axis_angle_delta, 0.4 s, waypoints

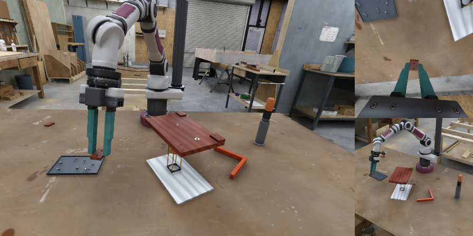R 535 -156 173, 25 -8 -96, 26 96 -1, 23. Camera 910 -54 407, -91 16 -38, 15 99 7

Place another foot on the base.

position: 0.2 13.9 3.4; rotation: 0.02 0.01 1.00 28.1; gripper: 1.7
